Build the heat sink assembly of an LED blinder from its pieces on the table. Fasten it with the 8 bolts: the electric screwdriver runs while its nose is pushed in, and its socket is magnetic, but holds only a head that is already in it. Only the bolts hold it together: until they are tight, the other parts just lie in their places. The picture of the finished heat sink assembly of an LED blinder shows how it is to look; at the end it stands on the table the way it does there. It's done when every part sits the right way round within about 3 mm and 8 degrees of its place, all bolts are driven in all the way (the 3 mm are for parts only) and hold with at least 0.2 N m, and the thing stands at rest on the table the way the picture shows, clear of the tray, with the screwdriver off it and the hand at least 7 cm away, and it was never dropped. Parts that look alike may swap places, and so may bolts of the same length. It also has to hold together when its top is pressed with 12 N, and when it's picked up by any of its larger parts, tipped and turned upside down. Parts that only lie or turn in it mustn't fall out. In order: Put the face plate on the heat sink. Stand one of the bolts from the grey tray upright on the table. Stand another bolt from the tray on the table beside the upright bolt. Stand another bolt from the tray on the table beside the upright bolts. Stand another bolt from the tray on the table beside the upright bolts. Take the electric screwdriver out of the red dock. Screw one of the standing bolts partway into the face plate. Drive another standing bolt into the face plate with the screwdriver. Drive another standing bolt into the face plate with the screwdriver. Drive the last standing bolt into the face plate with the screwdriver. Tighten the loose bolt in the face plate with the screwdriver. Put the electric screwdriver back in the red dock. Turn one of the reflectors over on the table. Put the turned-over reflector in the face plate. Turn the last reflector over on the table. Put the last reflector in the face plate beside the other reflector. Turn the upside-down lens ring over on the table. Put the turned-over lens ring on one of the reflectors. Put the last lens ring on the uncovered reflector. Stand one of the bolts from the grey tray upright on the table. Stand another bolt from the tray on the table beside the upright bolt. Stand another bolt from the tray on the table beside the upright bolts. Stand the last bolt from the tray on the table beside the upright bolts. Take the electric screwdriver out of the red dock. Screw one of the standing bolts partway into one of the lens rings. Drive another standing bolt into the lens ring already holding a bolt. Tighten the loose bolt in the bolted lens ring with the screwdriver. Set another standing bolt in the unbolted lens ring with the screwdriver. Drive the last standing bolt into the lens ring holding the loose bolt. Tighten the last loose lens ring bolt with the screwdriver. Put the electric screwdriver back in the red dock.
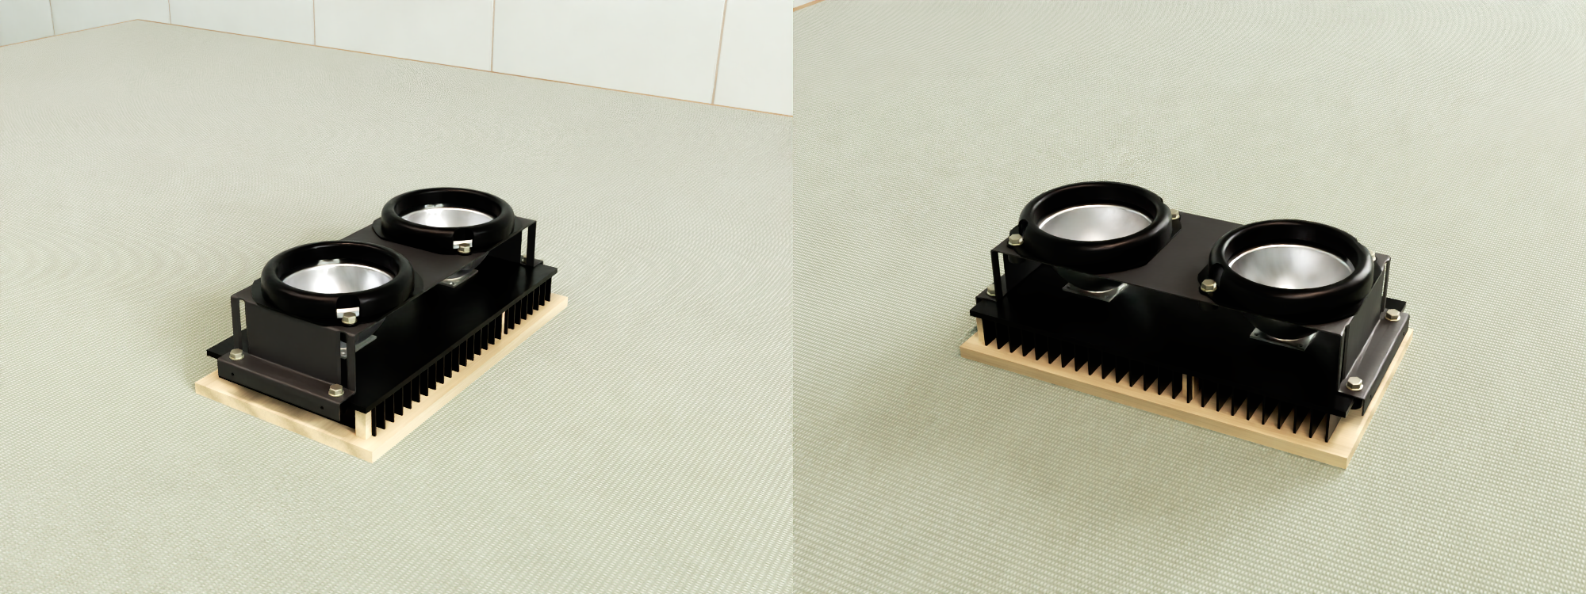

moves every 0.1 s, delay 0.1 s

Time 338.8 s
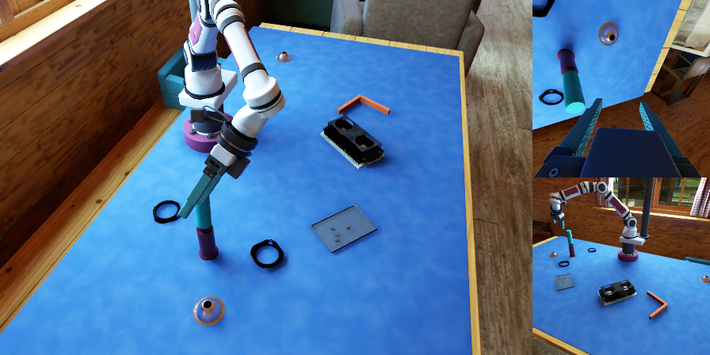C545 R469649368443575467488453413063

R502523480507481521500
R503526481507481521500
R504530481508481521500
R504535481508480520500
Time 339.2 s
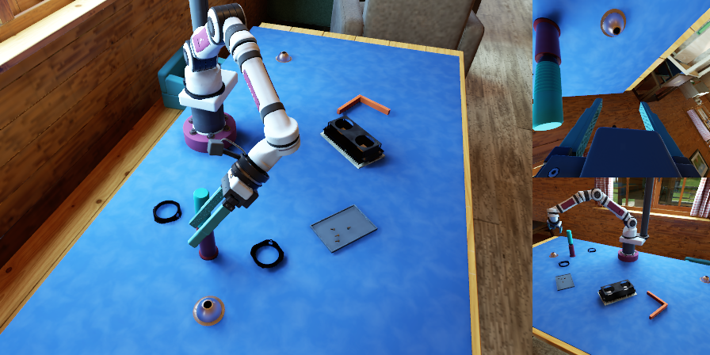C545 R469659359432560458525465410063

R503539481508480520500
R503542483507481519500
R503543483506483518500
R503543485505486514500
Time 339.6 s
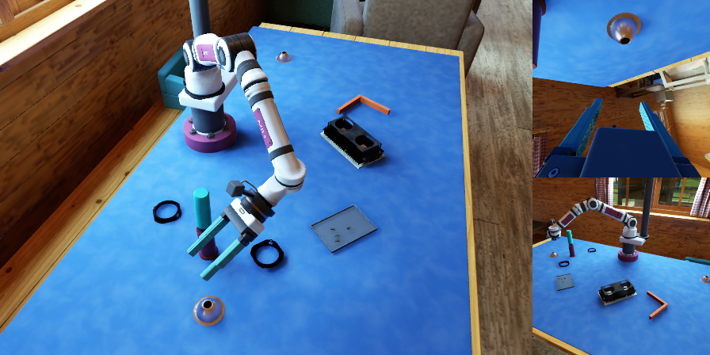C545 R471675352430545445555487418063

R503542489504489510500
R502540492503493507500
R501536496501496503500
R500531499
